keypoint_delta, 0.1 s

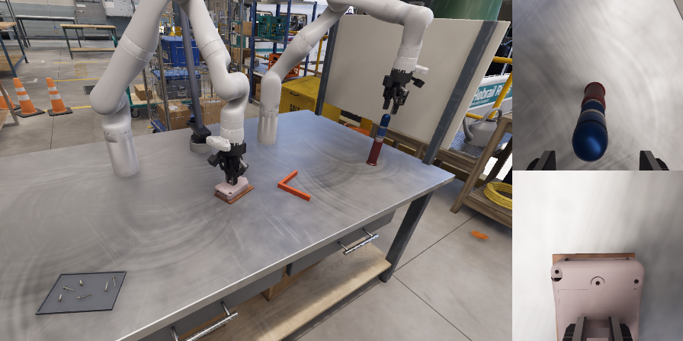R -58 487 755, 0 100 0, -78 0 62, 17. L 559 289 1027, 0 100 0, 3 0 -100, 63. Camera 554, 3 52 86, 100 -6 0

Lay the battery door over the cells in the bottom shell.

R500500500491500501509500499
